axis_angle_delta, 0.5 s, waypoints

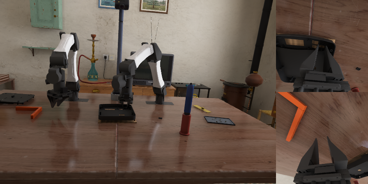R 326 -338 46, 0 1 -100, -78 63 1, 31. L 267 44 40, -16 -1 -99, 2 100 -1, 21. Camera 1360 -9 386, -97 11 -23, 10 99 7

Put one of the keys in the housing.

left position: 0.0 0.0 -0.9; rotation: 0.82 -0.42 -0.38 1.3; gripper: 2.0
